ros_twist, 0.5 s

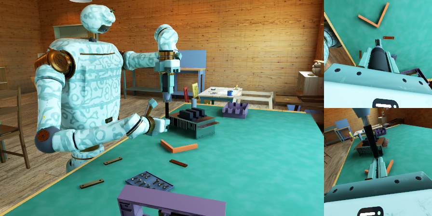R 500 -68 159, 17 97 -18, 99 -17 0, 4. L 501 -59 292, 0 0 -100, 89 -45 1, 37. Base. Camera 880 -937 445, -40 88 -23, 91 41 -1

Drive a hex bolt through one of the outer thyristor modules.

right_twist: {linear: {x: 0.000, y: 0.000, z: 0.000}, angular: {x: 0.00, y: 0.00, z: 0.00}}
right_gripper: {position: 0.000}
left_twist: {linear: {x: 0.001, y: 0.000, z: 0.001}, angular: {x: -0.01, y: 0.01, z: 0.62}}
left_gripper: {position: 0.027}
cmd_vel: {linear: {x: 0.000, y: 0.000}, angular: {z: 0.000}}
